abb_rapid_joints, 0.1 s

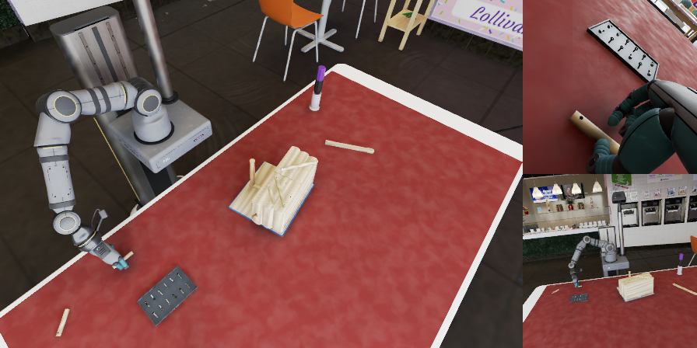R joints 91 60 34 89 17 33 -84, 349 -366 1, 0 16 -99, 100 -1 0, 10, tips 15 23 90, 15 56 92, 5 36 62. Torso joints 520. Base. Camera 919 -363 946, -40 46 -79, 74 67 1
MoveAbsJ [91.3,60.1,33.9,88.8,16.7,33.1,-83.8], vmax, fine, tool0;
g_MoveTo 10.4;
Set_thumb [14.5,23.2,90.2];
Set_index [14.5,55.9,91.9];
Set_middle [5.5,36.4,62.0];
Set_torso [520.3];
Set_base [0.0,0.0,0.0];

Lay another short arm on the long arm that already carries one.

MoveAbsJ [91.2,60.4,33.8,88.8,16.6,32.8,-83.9], vmax, fine, tool0;
Set_thumb [14.6,23.1,91.1];
Set_index [14.6,56.0,91.9];
Set_middle [5.5,36.7,61.7];
